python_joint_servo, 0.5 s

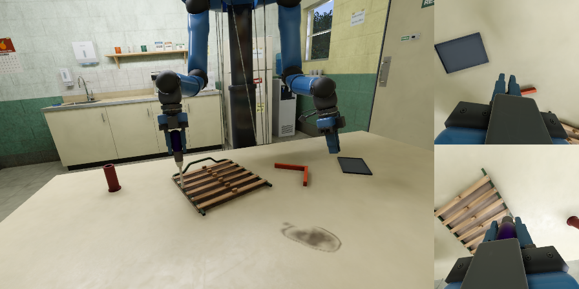R joints 11 17 81 3 -90 -21, 567 -296 172, 15 2 -99, 18 -98 1, 37. L joints 1 7 83 -11 -80 45, 522 262 114, 19 18 -96, 70 -71 0, 11. Torso joints 813. Base. Camera 1224 -130 412, -94 -4 -33, -2 100 -8
right.servo_j([0.188, 0.299, 1.421, 0.048, -1.568, -0.363])
right.gripper.move(0.037)
left.servo_j([0.010, 0.131, 1.450, -0.185, -1.394, 0.786])
left.gripper.move(0.011)
torso.move(0.813)
base.move(0.000, 0.000, 0.000)

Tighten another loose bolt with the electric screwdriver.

right.servo_j([0.194, 0.294, 1.411, 0.057, -1.550, -0.368])
right.gripper.move(0.027)
left.servo_j([0.010, 0.132, 1.448, -0.185, -1.395, 0.787])
